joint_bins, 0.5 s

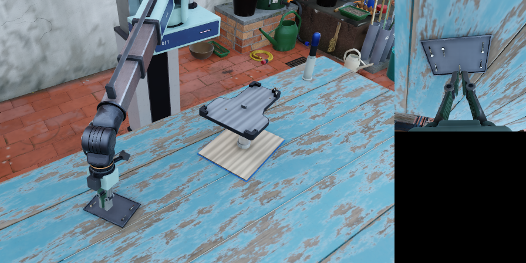R joints 42 82 178 178 -3 -74 -160, 662 -572 51, 7 -13 -99, 88 47 0, 6. Torso joints 665. Base. Camera 1348 -706 878, -63 42 -65, 55 83 0

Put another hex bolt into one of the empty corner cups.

124 130 124 124 122 125 134 14 128 128 128 128
